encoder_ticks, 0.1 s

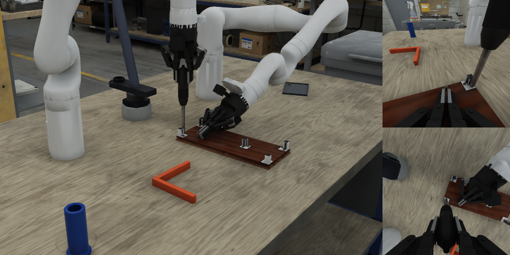R joints 28 15 -36 114 10 54 43, 243 -43 202, 0 1 -100, 93 36 0, 28. L joints -26 86 -59 125 12 3 95, 308 -19 36, -23 -85 -47, -97 26 0, 2. Camera 1074 -1027 571, -58 72 -38, 77 63 1
2363,2219,1643,3344,2166,2661,2535,28,1757,3022,1382,3469,2181,2077,3131,2

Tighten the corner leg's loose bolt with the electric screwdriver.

2362,2219,1643,3347,2167,2658,2535,0,1759,3022,1385,3469,2181,2076,3130,0
